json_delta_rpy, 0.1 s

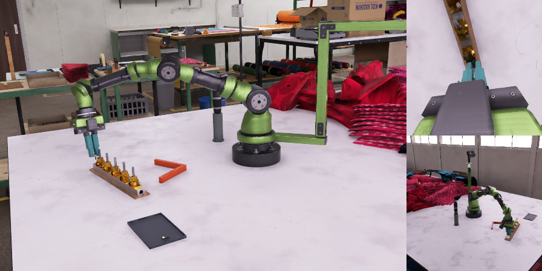R 250 -500 63, 17 21 -96, 81 -59 2, 8. Camera 1451 399 540, -89 -36 -29, -37 93 -4

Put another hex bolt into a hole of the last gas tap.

{"arm": {"position": {"x": 0.0, "y": -0.1, "z": -5.3}, "grip": 0.00}}
